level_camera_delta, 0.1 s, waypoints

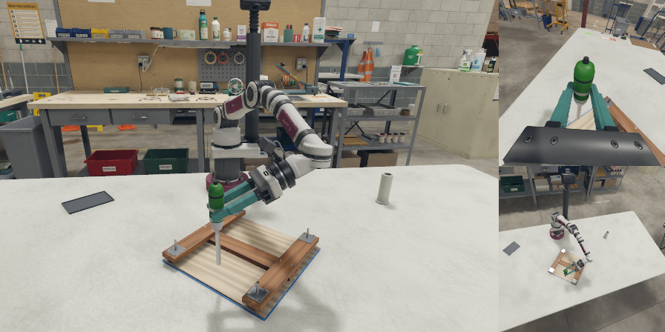R -65 308 537, -87 43 -25, -30 -5 95, 31. Camera 1278, 1 36 93, 100 -2 0

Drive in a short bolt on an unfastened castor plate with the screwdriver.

R534497471497488501469
